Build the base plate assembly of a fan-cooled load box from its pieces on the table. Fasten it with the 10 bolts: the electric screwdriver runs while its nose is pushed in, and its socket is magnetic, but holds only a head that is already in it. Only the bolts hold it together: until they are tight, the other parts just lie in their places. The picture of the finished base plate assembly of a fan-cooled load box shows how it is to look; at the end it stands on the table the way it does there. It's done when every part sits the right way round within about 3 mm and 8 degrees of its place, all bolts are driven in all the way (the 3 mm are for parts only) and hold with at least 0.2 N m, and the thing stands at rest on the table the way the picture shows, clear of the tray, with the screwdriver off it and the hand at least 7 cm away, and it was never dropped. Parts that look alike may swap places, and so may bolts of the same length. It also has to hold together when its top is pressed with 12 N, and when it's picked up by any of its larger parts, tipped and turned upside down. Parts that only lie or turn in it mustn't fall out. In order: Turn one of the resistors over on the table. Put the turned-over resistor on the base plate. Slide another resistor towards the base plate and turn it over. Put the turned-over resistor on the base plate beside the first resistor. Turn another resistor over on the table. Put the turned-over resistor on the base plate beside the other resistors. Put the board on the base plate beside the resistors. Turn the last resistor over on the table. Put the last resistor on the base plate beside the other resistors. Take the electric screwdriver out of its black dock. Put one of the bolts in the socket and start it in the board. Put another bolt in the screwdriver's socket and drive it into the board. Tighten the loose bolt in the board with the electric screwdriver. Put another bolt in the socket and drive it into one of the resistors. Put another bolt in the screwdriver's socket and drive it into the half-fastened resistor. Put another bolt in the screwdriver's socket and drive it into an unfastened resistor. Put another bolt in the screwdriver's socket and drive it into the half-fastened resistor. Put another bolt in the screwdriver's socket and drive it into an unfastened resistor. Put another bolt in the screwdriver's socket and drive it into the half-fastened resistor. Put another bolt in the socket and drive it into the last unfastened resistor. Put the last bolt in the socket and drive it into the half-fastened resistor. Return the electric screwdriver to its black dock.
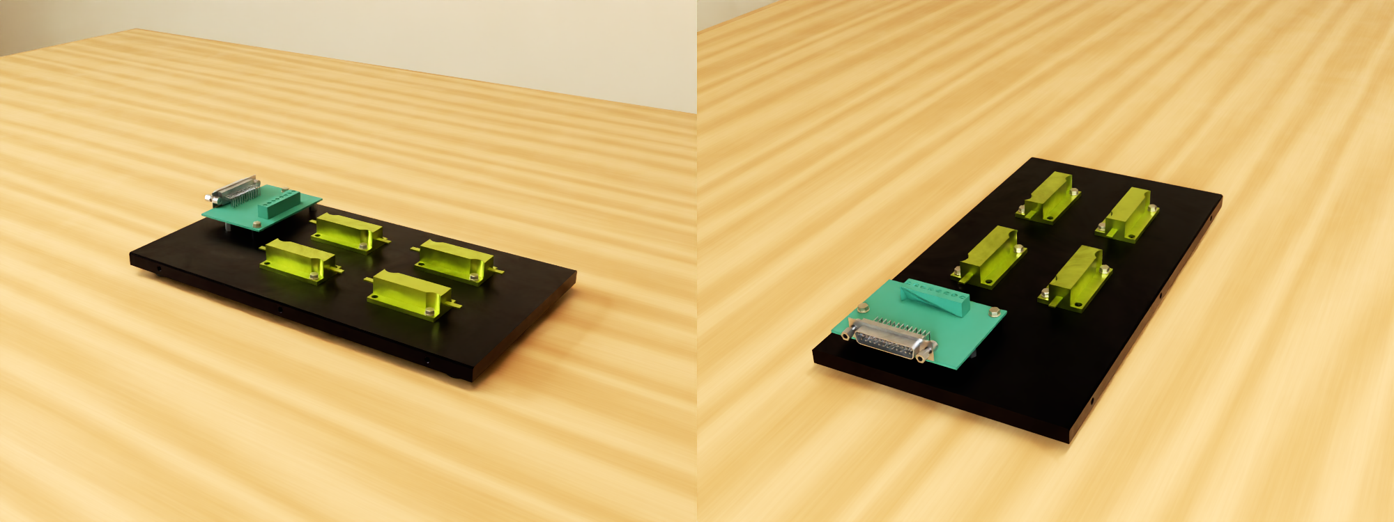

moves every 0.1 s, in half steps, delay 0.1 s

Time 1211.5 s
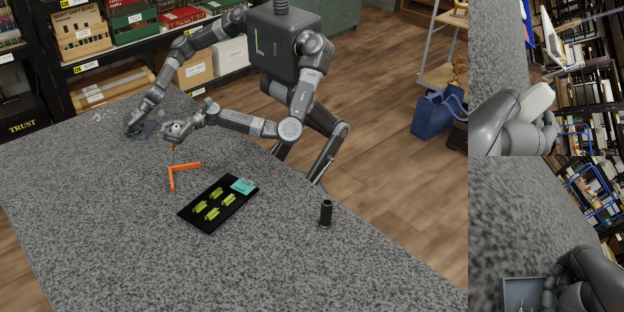C538 R372788667476597509420485442000t517539605i519553607m507543574r490540566l479539559e431722748 L422724583404475490500462593000t534435602i520459564m505461565r490465561l478467558e541742596

R505504503t501500500i500498499m500500499r500500499l500500499
R505498505t501501500i500497499m500500497r500500497l500500497
R505490505l501500497
R503482506m500500497r500500497
R502478502t501503499i501497499m500500497r500500497l501501498
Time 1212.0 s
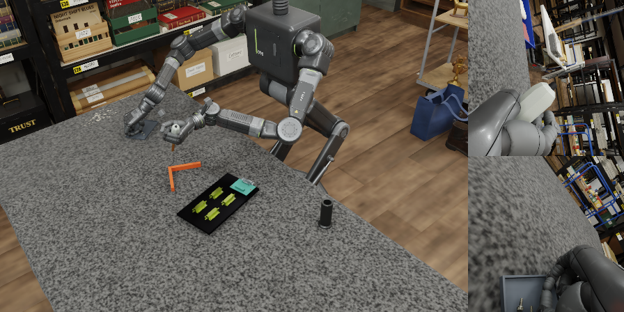C538 R373788668476597509420486442000t517539605i519552607m507543571r490540563l479539557e430722749 L422724583404475490500462593000t534435602i520459564m505461565r490465561l478467558e541742596

R502480500r500501498
Ri501497498m500500498r500501498
R502494500t500504498i500496497m500501498r500501498l500501499
Rt500505498i500495497m500500497r500501498l500501498
Rm500500497r500501498
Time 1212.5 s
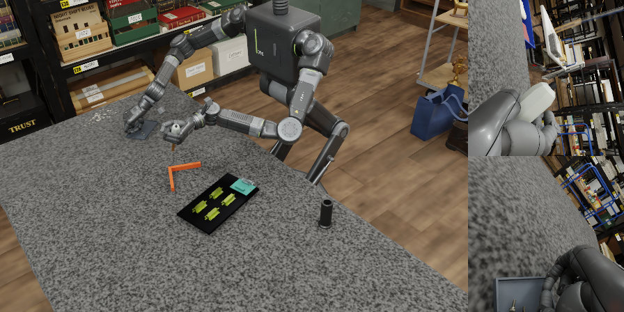C538 R373785668476597509420486442000t518539606i519552608m507544567r490541560l479540555e430721750 L422724583404475490500462593000t534435602i520459564m505461565r490465561l478467558e541742596

Rt500506497i501494497m500500497r500501497l500500498
Rl500500498 Ll501493492
Rm500501498
Rr499501498l500501499
hold
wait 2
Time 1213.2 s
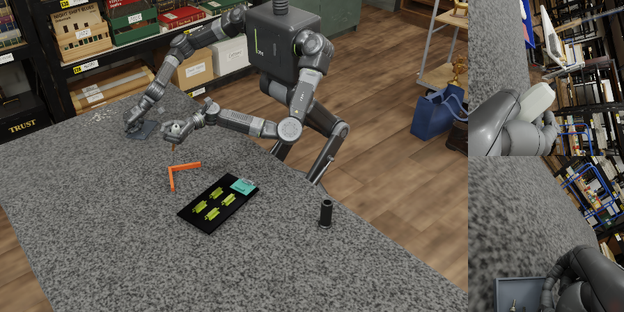C538 R373785668476597509420486442000t517539606i519552608m507545563r490543556l478542551e430721750 L422724583404475490500462593000t534435602i520459564m506461565r490465561l478467558e541742596

hold
Ll500494492
Lm500491495
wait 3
R502498500500498500500
R502498502500494500500
R503496504502486500500
R505496503502474500500 Lr499492495
R507496503504466499500
R507498505504462499500 Ll500494492
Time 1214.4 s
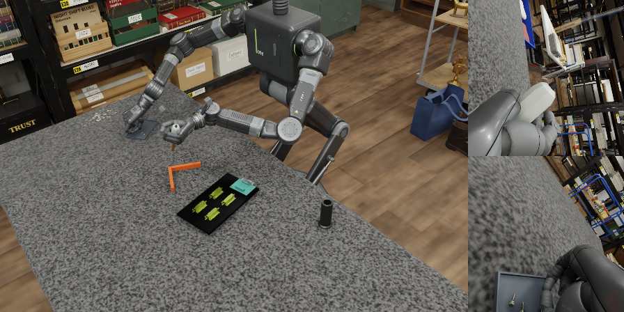C538 R373785668476597507428487432000t517539606i519552608m507545563r490543556l478542551e430719752 L422724583404475490500462593000t534435602i520459564m506461565r490465561l478467558e541742596

R505496507504460497500e490468514
R503498508504460497500
R503496508504458497500
R507498507506458497500 Lm500492495
R507496507506458499500
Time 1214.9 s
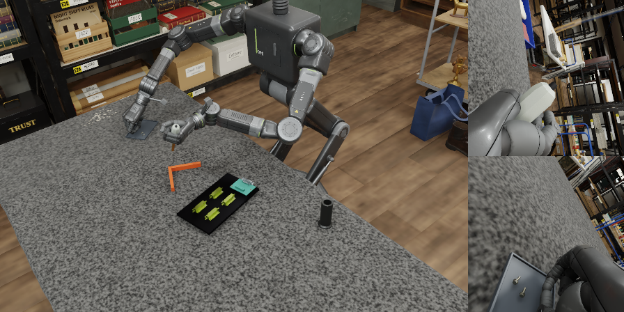C538 R374786670476597503456491411000t517539606i519552608m507545563r490543556l478542551e428712755 L422724583404475490500462593000t534435602i520459564m506461565r490465561l478467558e541742596

R507496505504458499500
R507496505504458499500
R505496505504460497500
R507496505504458497500
R507496503504458497500 Lr499492494
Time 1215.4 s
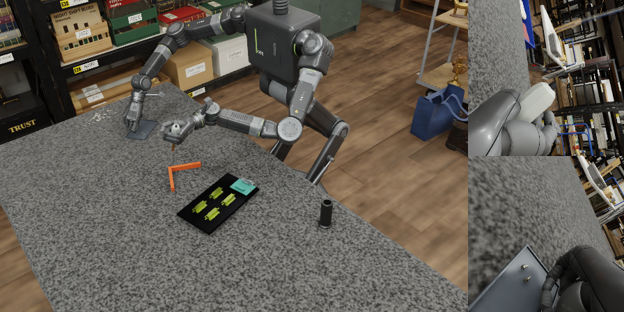C538 R374786671477597498490496401000t517539606i519552608m507545563r490543556l478542551e426708755 L422724583404475490500462593000t534435602i520459564m506461565r491465561l478467558e541742596

R507496505504458499500
R507496505504458499500
R507500505504462499500
R505506503504472499500 Lm499492495
R504512501504482499500
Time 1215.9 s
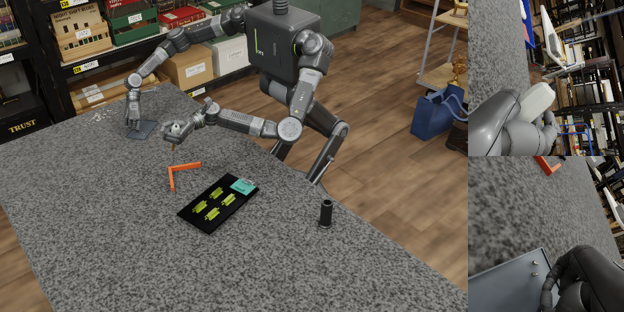C538 R375786672480598493524499403000t517539606i519552608m507545563r490543556l478542551e427712751 L422724583404475490500462593000t534435602i520459564m506461565r491465561l478467558e541742596

R504512501
R504508499t500503498i501497498
Rt500501500i500499500
Rt500499500i500501500
Rt500498500i499502500
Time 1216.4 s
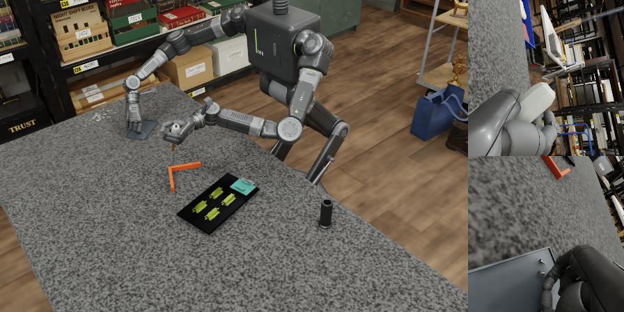C538 R376788672480598494529500404000t517539606i519552608m507545563r490543556l478542551e427714748 L422724583404475490500462593000t534435602i520459564m505461565r491465561l478467558e541742596

Rt500497500i500503500
Rt500497500i499504500
Rt500497500i499505501
Rt500499500i499505501 Lm500492495
Ri499504501
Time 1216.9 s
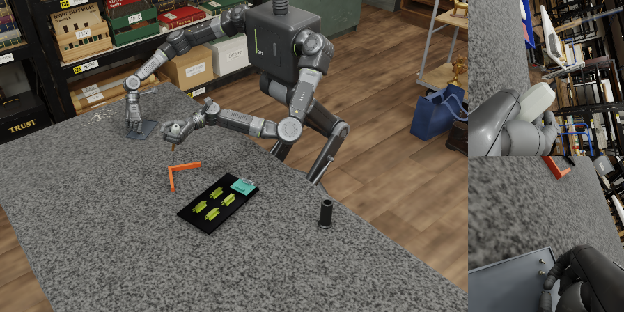C538 R376788673480598494529500404000t517535606i519556608m507545563r490543556l478542551e427714748 L422724583404475490500462593000t534435602i520459564m505461565r491465561l478467558e541742596

hold
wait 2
R502494500
R502490502
R502480502m500500501r500500501
R500466502500504500500m500499505r500499502l500500503
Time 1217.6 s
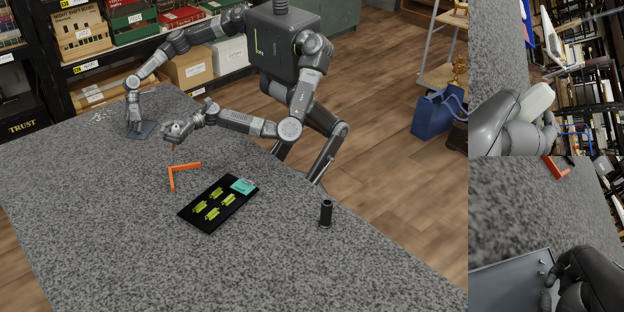C538 R376787673480598494529500404001t517535606i518559608m507545563r490543556l478542551e427714748 L422724583404475490500462593000t534435602i520459564m505461565r491465561l478467558e541742596

R500464500498512498500m500500506r500498506l501498505
R502474500497526496500t500499500m499500506r500499504l500499503e497478521
R502486500497536494500i500500499m499500506r501497504l501498505 Lr498492495
R502490498497540494500m500500502r501498503
R502494498497540494500m500500502r500499503 Ll500493491
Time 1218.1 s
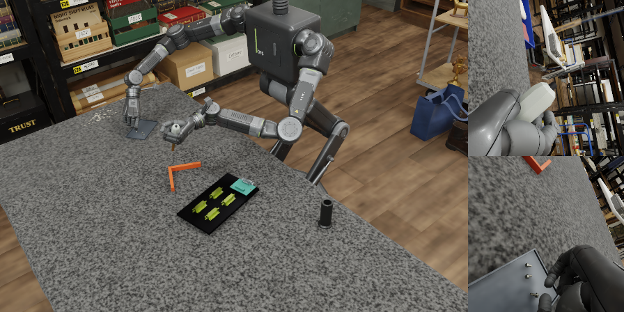C538 R375782673482598496510498401002t517535606i518560608m506544571r490540562l479540557e426709753 L422724583404475490500462593000t534435602i520459564m505461565r490465561l478467558e541742596

R504494497497540494500m500500502r500500502l500500502
R502494500497540494500r500500502 Lr499492494
R502492500497540494500r500500502
R502494502497540494500t501500500m500500501r500501501
R502494500497540494500r500501501
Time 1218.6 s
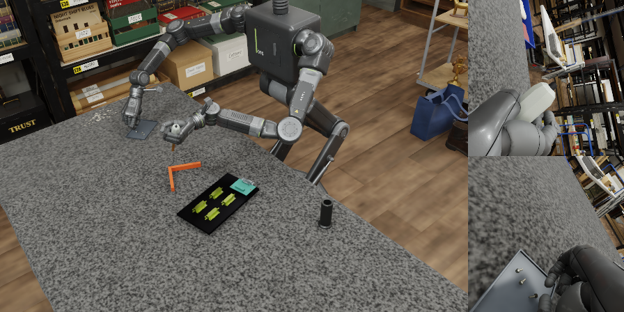C538 R376781673487599499475496403002t517534606i518560608m506544573r490539565l479539559e426706756 L422724583404475490500462593000t534435602i520459564m505461565r490465561l478467558e541742596

R502496500497540494500
R500494498497540494500
R500494498497542494500e497496496
R502492498497542494500
R502492500497540494500
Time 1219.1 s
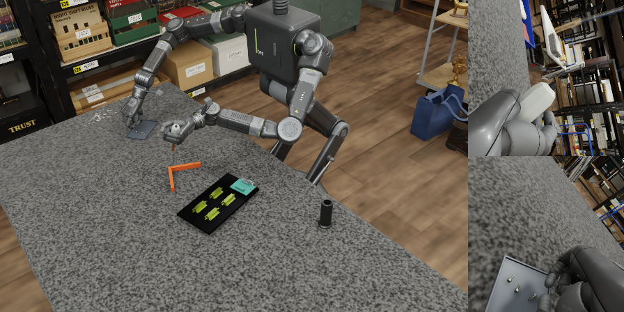C538 R375781673491600501443496418002t518534606i518560608m506543574r490540566l479539560e426704757 L422724583404475490500462593000t534435602i520459564m505461565r490465561l478467558e541742596

R502492500499542494500 Lr500492494
R502494500499542494500
R504494497497542496500
R504494499495540497500 Li501493494
R504494501495540497500 Lr499492495
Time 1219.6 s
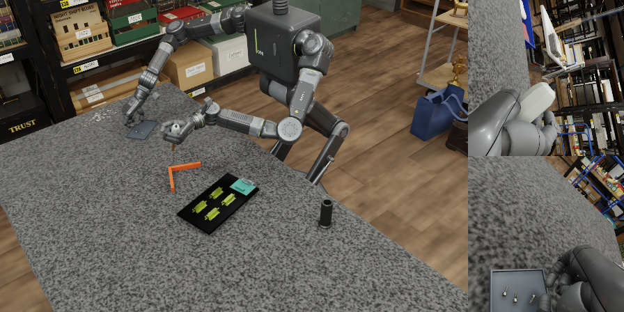C538 R375780672496600501417497444002t518534606i518560608m506543574r490540566l479539560e426706756 L422724583404475490500462593000t534435602i520459564m505461565r491465560l478467558e541742596

R502494502495540497500
R504496501496540499500
R504498501496540499500
R505496503496540501500e497506482
R507496503496540501500
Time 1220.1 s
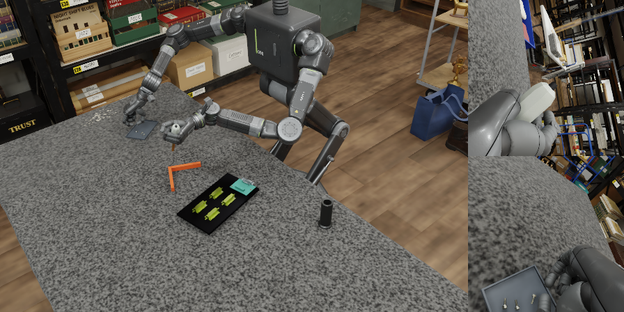C538 R376779673498600497403498476002t518534606i518560608m506543574r490540566l479539560e426709753 L422724583404475490500462593000t534435602i521459564m505461565r491465561l478467558e541742596

R509496503494540501500 Lr498492494
R507496503494540503500
R507500505494540503500
R509500503494540503500 Li500494493
R507498503494540501500
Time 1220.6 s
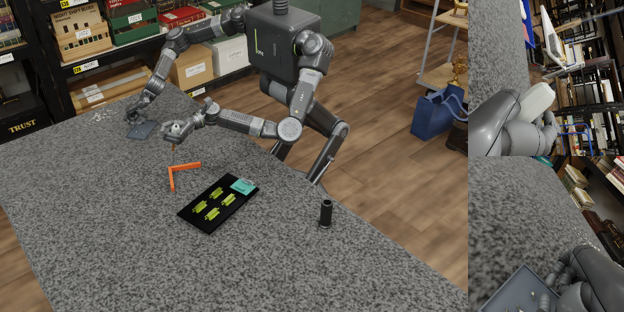C538 R377779673495600493401496511002t518534606i518560608m506543574r490540566l479539560e426712749 L422724583404475490500462593000t534435602i521459564m505461565r490465561l478467558e541742596

R509498503494540501500
R509498505494540503500e500508474
R509498505496540503500
R507496503496540503500
R509500503494540501500 Lr499492495
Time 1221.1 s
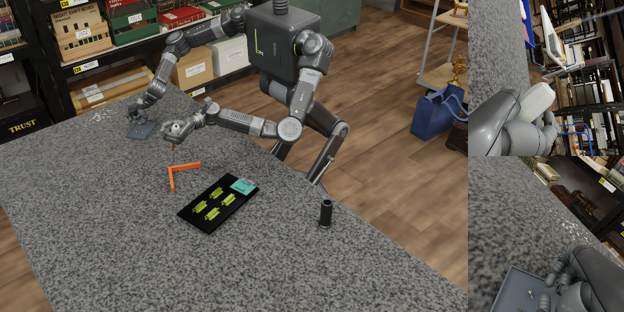C538 R378779674490599490411495546002t518534606i518560608m506543574r490540566l479539560e426715743 L422724583404475490500462593000t534435602i520459564m505461565r490465561l478467558e541742596

R509498503494540501500
R509496503494540503500
R507496503494540503500
R507498503494538503500
R509498503494536501500e502504473
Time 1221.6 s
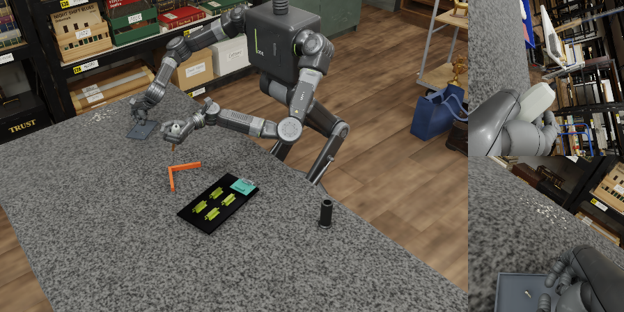C538 R379779675485598489433498574002t518534606i518560608m506543574r490540566l479539560e427718736 L422724583404475490500462593000t534435602i520459564m505461565r490465561l478467558e541742596

R509498503496530501500
R506496501498522500500
R504498501498512500500
Lr500492494
R502498502500502500500
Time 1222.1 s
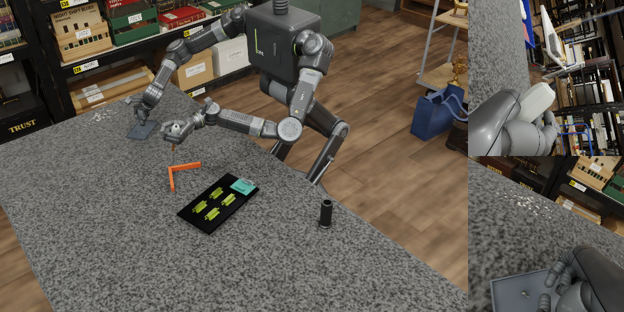C538 R380779675482598490448500586002t518534606i518560608m506543574r490540566l479539560e428719732 L422724583404475490500462593000t534435602i520459564m505461565r490465561l478467558e541742596

Ll501493491
hold
hold
R502496500
hold
Lr498492495l500494492
hold
hold
hold
Li500493494
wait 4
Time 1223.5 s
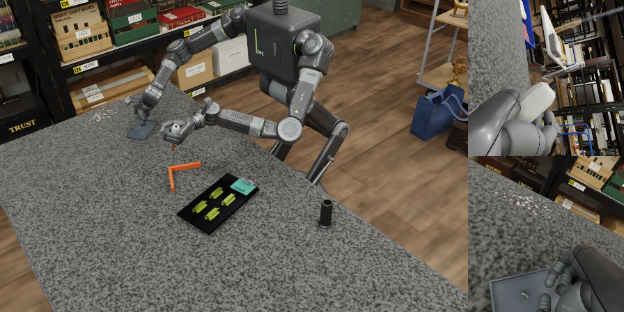C538 R380779676482598490449500586002t518534606i518560608m506543574r490540566l479539560e428719732 L422724583404475490500462593000t534435602i520459564m505461565r490465561l478467558e541742596

Ll500494492
hold
hold
hold
hold
hold
Li501494493r500492494
hold
hold
hold
hold
hold
hold
Lr498492494
hold
hold
hold
hold
Li500493493r499492495
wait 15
R502500498
R497506496500504502500
R493514493500508502500
R486524490500512500500
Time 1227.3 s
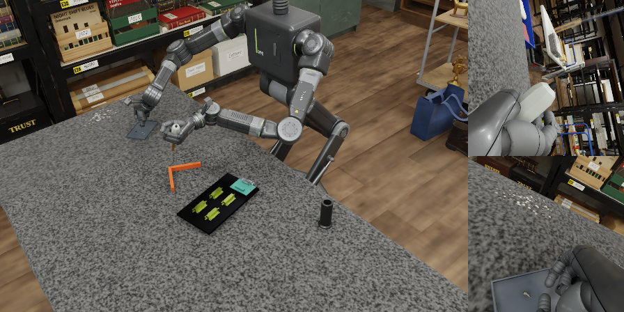C538 R379780675482598490450499587002t518534606i518560608m506543574r490540566l479539560e428720731 L422724583404475490500462593000t534435602i520459564m505461565r490465561l478467558e541742596

R486530488500514500500
R490526491500510500500 Lr500492494
R497518496
R500510500
R500508500
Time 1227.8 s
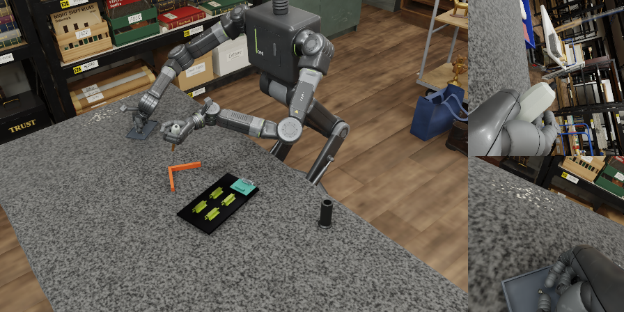C538 R376787673481598492457499590002t518534606i518560608m506543574r490540566l479539560e430722723 L422724583404475490500462593000t534435602i520459564m505461565r491465561l478467558e541742596

R500510500 Lr499492494
R502510500
R502508500
R504508499 Lr498492494
Rt500503499i500497499m500500499r500500499l500500499
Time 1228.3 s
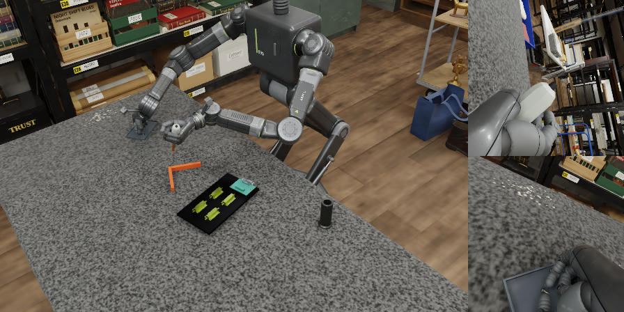C538 R376789673481598492457499590001t518535605i518559607m506543574r490540566l479539560e431723722 L422724583404475490500462593000t534435602i520459564m505461565r491465560l478467558e541742596

R502508500500500500500t500506498i501494498m500500497r500500497l500500497
Rt501510496i502490496
Rt501511495i502490495m500500497r500500497
Rm500500497r500500497l501501498
R505502503t501509497i501492497m500500497l501501498 Li501493494
